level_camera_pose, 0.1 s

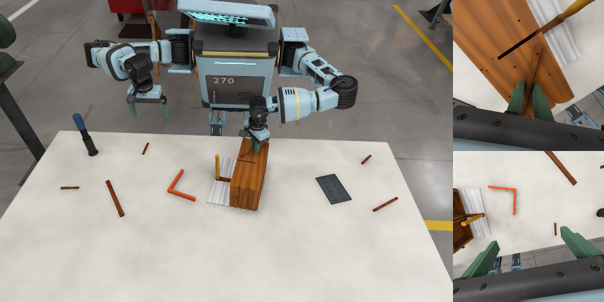R -290 718 894, 0 100 0, -100 0 6, 110. L 118 891 890, 0 100 0, -53 0 85, 17. Base. Camera 1823, 0 71 70, 100 0 0
R427680473500600500400500506110 L530723473500600500447500585017 B500500500

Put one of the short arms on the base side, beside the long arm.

R425682477 L530718473500600500447500585017
